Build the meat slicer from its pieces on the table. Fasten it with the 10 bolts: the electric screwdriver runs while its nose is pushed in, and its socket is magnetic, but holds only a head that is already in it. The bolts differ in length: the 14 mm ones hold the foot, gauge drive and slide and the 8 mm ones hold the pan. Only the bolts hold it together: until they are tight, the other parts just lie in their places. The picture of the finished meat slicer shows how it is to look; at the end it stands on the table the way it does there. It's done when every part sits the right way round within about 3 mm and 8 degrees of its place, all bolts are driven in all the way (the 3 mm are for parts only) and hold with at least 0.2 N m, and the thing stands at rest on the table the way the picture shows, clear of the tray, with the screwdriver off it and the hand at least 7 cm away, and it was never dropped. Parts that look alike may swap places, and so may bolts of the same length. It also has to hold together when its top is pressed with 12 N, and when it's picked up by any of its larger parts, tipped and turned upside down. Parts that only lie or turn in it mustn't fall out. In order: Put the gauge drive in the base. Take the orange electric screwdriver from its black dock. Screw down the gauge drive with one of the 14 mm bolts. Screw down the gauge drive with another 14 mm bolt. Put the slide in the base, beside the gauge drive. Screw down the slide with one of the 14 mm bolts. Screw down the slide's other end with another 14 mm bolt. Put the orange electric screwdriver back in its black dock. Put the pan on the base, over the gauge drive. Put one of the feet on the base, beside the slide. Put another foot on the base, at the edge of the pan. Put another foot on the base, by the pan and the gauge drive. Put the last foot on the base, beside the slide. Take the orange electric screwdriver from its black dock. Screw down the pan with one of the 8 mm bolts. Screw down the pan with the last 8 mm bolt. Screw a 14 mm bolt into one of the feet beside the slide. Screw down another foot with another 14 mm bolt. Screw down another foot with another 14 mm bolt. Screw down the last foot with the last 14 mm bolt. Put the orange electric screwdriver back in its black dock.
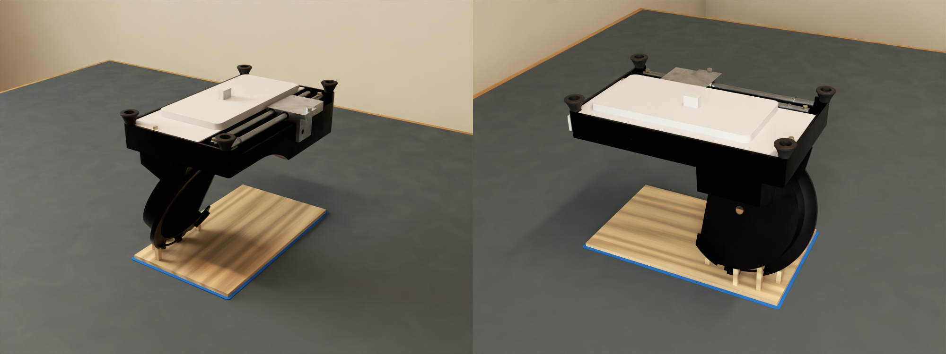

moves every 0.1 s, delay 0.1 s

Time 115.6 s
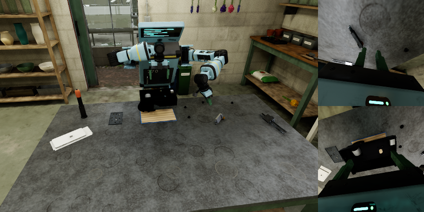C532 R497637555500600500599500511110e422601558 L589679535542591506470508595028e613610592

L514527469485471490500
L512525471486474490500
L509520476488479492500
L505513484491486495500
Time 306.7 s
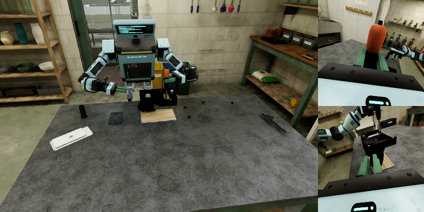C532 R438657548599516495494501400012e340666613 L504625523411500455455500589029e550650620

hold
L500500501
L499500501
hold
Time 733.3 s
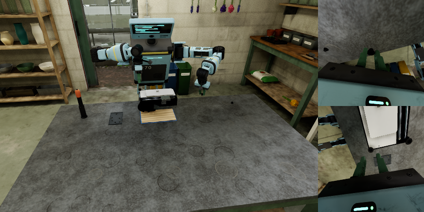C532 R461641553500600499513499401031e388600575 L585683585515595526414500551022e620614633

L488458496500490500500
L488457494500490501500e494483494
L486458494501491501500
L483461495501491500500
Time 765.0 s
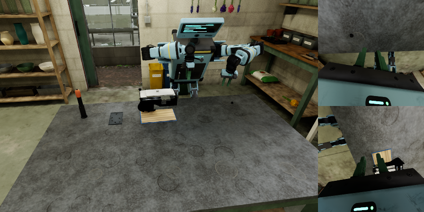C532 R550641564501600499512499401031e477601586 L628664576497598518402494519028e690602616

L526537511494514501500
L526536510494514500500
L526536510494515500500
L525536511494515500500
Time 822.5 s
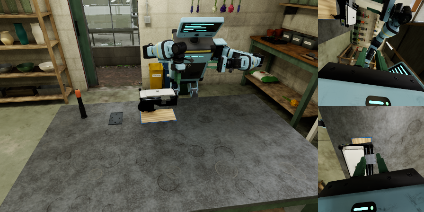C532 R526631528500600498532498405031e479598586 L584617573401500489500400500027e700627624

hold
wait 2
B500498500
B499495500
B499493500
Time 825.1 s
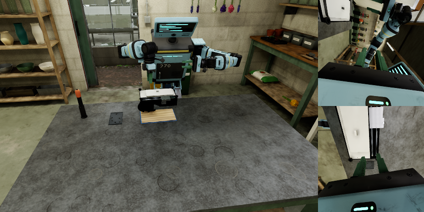C532 R480631529500600498533498406031e432598587 L537617575401500488500400500027e653627627

B496463500
B495463500
B495462501
B495461501
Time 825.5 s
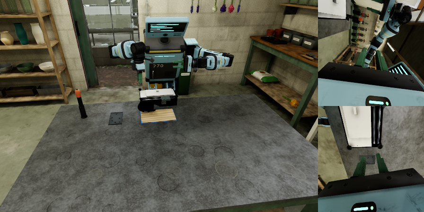C532 R463631530500600498533498406031e416598587 L520617575401500488500400500027e636627627

B495460501
B495460501
B496461501
B495460500
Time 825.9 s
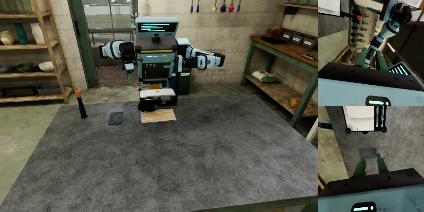C532 R446631530500600498533498406031e398598588 L503617576401500488500400500027e619627629

B495459500
B495460501
B495460501
B495460501
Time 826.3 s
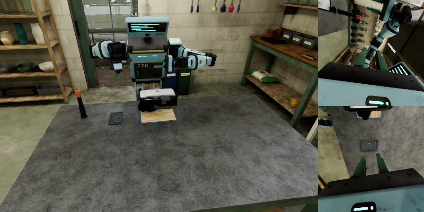C532 R428631531500600498533498406031e380598588 L485617576401500488500400500027e601627629

B496461501
B496461501
B495462500
B495463500
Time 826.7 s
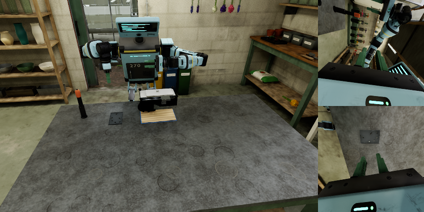C532 R411631531500600498534498406031e363598588 L468617577401500487500400500027e583627630

B495463501
B496463501
B496464501
B496466501
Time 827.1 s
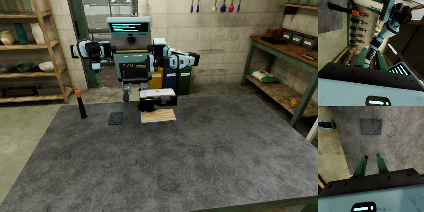C532 R395631531500600498534498406031e347598588 L451617577401500487500400500027e567627631

B496467501
B496468500
B496469500
B496470500
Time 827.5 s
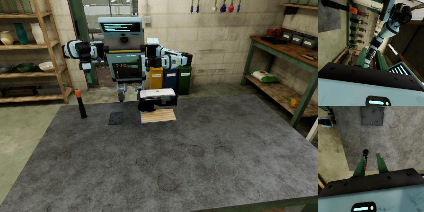C532 R380631532500600498534498406031e332598588 L437617577401500487500400500027e552627631

B497471501
B497473501
B497475501
B497476500
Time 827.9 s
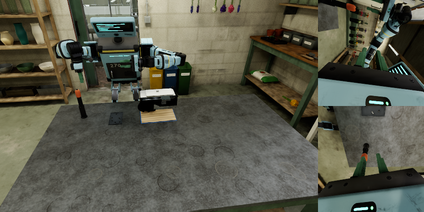C532 R367631532500600498534498406031e319598588 L424617578401500487500400500027e539627632

B497478500
B497479500
B498481501
B498483501
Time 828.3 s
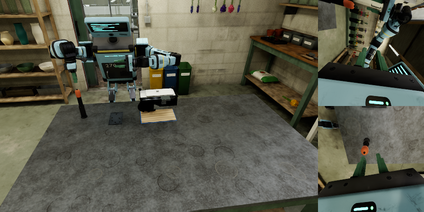C532 R356631532500600498534498406031e307598589 L413617578401500487500400500027e527627632

B498485500
B498486500
B499488500
B499490500
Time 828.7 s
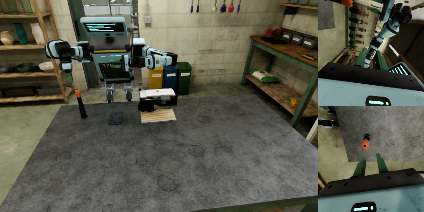C532 R350631532500600498534498406031e301598589 L406617578401500487500400500027e521627632

B499492500
B499494500
B499496500
hold
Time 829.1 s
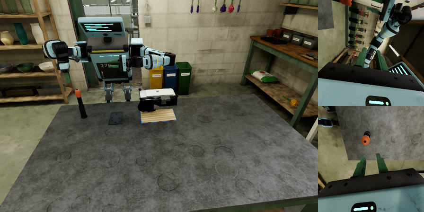C532 R347631532500600498534498406031e298598589 L403617578401500487500400500027e518627632

hold
hold
hold
hold
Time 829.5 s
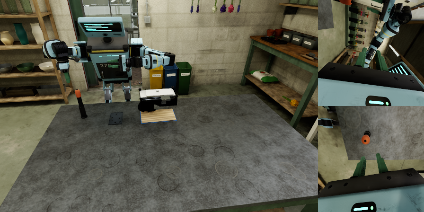C532 R347631532500600498534498406031e298598589 L403617578401500487500400500027e518627632

hold
hold
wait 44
R499500499500501499500 L499502499499500500500
R496501498500504498500 L496506496496500499500
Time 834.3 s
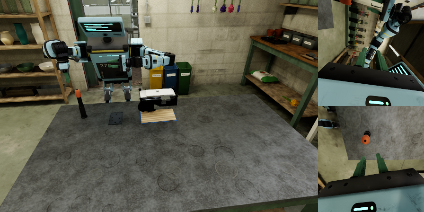C532 R347631532500600498534498406031e298598589 L403617578401500487500400500027e518627632

R491502496499508496500 L491511491490499498535
R485504492498513493500 L485518486484498498500
R479506489499518490500 L480524482480498497500
R474508486499522487500 L477528478475497496500
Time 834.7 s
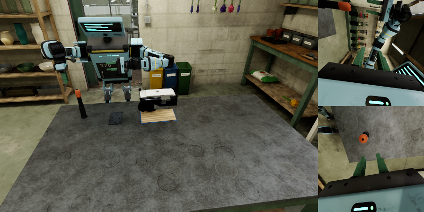C532 R343632530506600496522494403031e294600590 L399622575401500485497401515042e515631628

R471509485499525485500 L475530476472497495500
R470508486501526484500 L474533475471497495500
R472507487502524485500 L474532476471497494500
R475505488502520487500 L474533475472496494500
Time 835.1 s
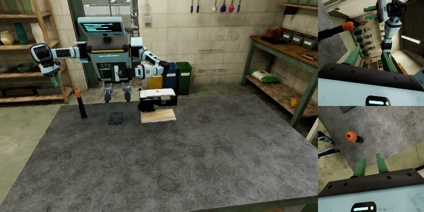C532 R331635524525596490484494401031e282606594 L388635564402500481490416553062e504644620

R481504491501515490500 L474533474471496494500
R488503494501510493500 L475534475472497493500
R493503496501506496500 L475534475472497493500
L476533476472496493500
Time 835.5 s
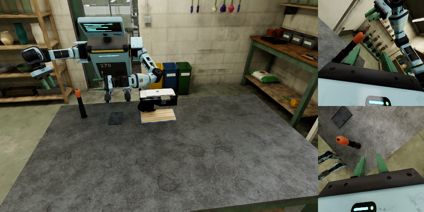C532 R322637520537592485461500408031e276610597 L376650553403500477480448583062e489658615

L477532478473496493500
L480527480476497493500
L485520484482498495500
L490513490488498497500
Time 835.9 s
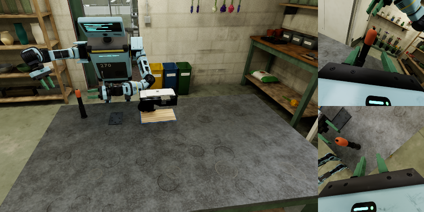C532 R321638519537591484459501409031e275610597 L366664544404500473473487595062e472670615

L494508495493498498500
hold
L500500499
hold
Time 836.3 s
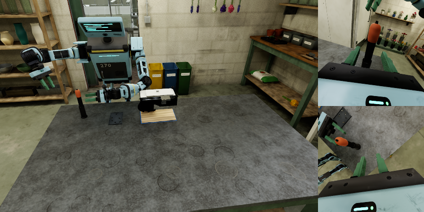C532 R321638519537591484459501409031e275610597 L363668541404499471471500596062e466673615

hold
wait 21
L497500498
L492500497
L486499495
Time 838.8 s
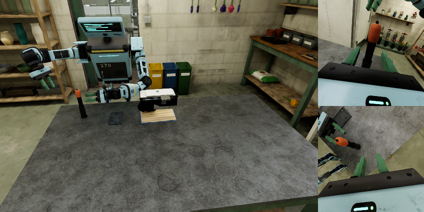C532 R321638519537591484459501409031e275610597 L363668540404499471471499596062e466673615

L480499494
L478500493
L478500493
L483500495
